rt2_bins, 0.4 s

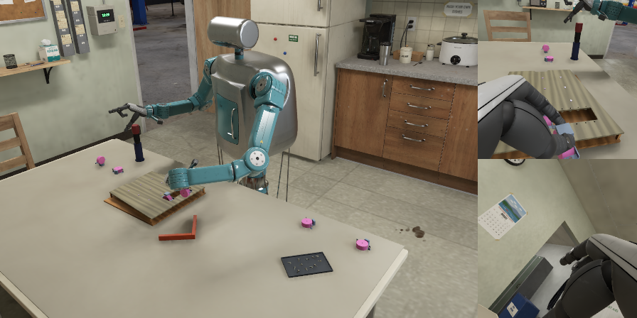R 538 -330 256, 88 1 -48, 48 0 88, 72, tips 15 -12 123, 15 105 124, 6 44 74. L 433 191 121, -60 -36 -71, -51 86 -1, 5, tips 16 -33 124, 16 -60 125, 6 -45 63. Base. Camera 902 1539 899, -43 -80 -43, -88 48 -3

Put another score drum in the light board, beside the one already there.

0 128 128 128 128 128 128 64 128 128 128 128 128 128 128 128 128 128 128 128 128 128 128 255 128 128 128 128 128 128 128 128 128 133 103 100
